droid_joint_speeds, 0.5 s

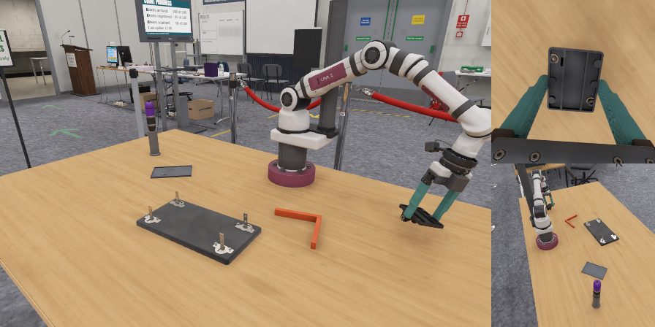R joints -79 56 69 -32 82 15, 120 442 826, 9 -25 -96, -69 69 -24, 68. Camera 907 503 1232, -73 -57 -38, -62 79 0

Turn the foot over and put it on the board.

[-0.21, -0.19, 0.35, -0.35, -0.33, 1.04, 0.27]
